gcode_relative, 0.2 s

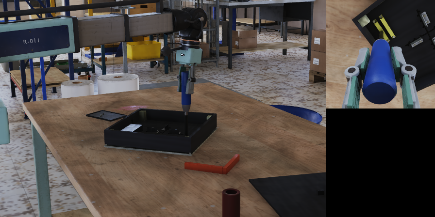R 750 182 206, -14 -3 -99, -25 97 0, 31. Base. Camera 16 -1396 583, 37 90 -25, 92 -39 -2

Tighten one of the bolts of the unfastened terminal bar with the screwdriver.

G91 G1 X0.2 Y0.2 Z-0.6 A0.0 B0.0 C0.0 S21.5
